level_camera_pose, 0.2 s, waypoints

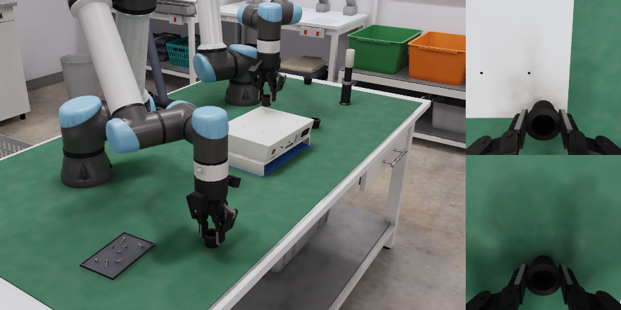R -44 665 994, 0 100 0, 79 0 -61, 40. L 118 545 1638, 0 100 0, -80 0 60, 40. Camera 704, 0 43 90, 100 -1 0
R489666498500600500579500439040 L530636660500600500420500560040

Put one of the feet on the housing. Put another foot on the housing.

R489666498500600500579500439030 L530640660500600500420500560001
